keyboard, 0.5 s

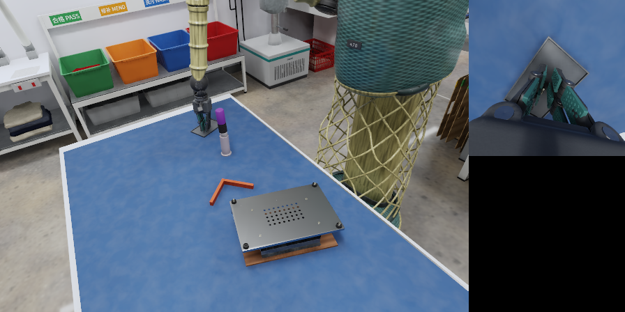R -221 809 1297, -2 100 -6, -95 0 30, 13. Base. Camera 831, -6 61 79, 100 9 0

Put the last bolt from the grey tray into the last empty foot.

> a1 r1 x4
